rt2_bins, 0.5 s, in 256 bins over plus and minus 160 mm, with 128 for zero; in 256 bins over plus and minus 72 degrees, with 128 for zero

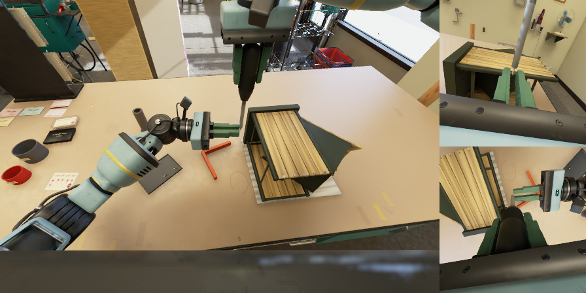R 516 -59 377, 1 0 -100, -11 99 0, 36. L 515 -45 211, -2 -100 0, -100 2 0, 10. Base. Head 0 52. Camera 179 0 568, 62 0 -79, 0 -100 0

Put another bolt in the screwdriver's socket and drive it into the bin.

0 156 86 127 128 128 128 195 129 193 100 159 136 130 232 128 128 128 128 128
